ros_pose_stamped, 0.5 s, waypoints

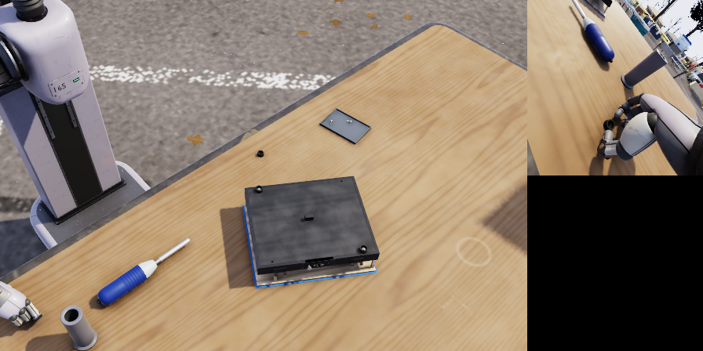R 526 -354 765, -7 6 -100, 94 34 -5, 16, tips 14 19 91, 14 60 92, 5 36 62, -9 34 55. Base. Camera 1205 -333 1788, -48 43 -77, 66 75 1
pose: {position: {x: 0.5261, y: -0.3543, z: 0.7653}, orientation: {x: -0.575, y: -0.817, z: -0.005, w: 0.048}}
gripper: {position: 0.0164}
thumb: {thumb_x: 0.0140, thumb_y: 0.0191, thumb_z: 0.0905}
index: {index_x: 0.0141, index_y: 0.0600, index_z: 0.0916}
middle: {middle_x: 0.0054, middle_y: 0.0362, middle_z: 0.0620}
ring: {ring_x: -0.0085, ring_y: 0.0342, ring_z: 0.0550}
base: {forward: 0.0000, left: 0.0000, turn_left: 0.000}

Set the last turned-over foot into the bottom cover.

pose: {position: {x: 0.5255, y: -0.3545, z: 0.7568}, orientation: {x: -0.575, y: -0.817, z: -0.005, w: 0.049}}
gripper: {position: 0.0165}
thumb: {thumb_x: 0.0136, thumb_y: 0.0193, thumb_z: 0.0907}
index: {index_x: 0.0129, index_y: 0.0605, index_z: 0.0923}
middle: {middle_x: 0.0054, middle_y: 0.0363, middle_z: 0.0617}
ring: {ring_x: -0.0085, ring_y: 0.0342, ring_z: 0.0551}
base: {forward: 0.0001, left: 0.0001, turn_left: 0.000}
